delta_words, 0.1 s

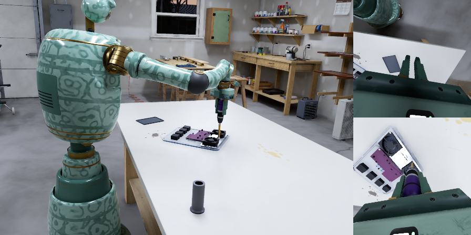R 231 381 1420, 0 100 0, 70 0 -71, 32. L -374 305 1834, 0 100 0, -24 0 97, 13. Base. Camera 557, 1 28 96, 100 -4 0

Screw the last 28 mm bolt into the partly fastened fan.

R down 4 tipaway 0 close 32 L right 1 B500500500
